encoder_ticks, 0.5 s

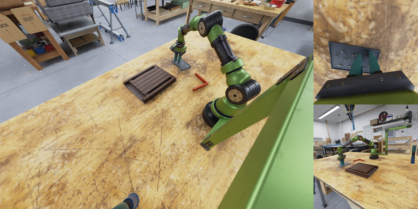R joints 15 56 -20 66 -1 73 26, 497 -234 25, 0 0 -100, 99 14 0, 23. Camera 32 450 536, 41 -40 -82, -69 -72 0
2213,2684,1817,2796,2041,2874,2346,23

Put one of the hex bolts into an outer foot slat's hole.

2215,2686,1820,2790,2037,2877,2336,12
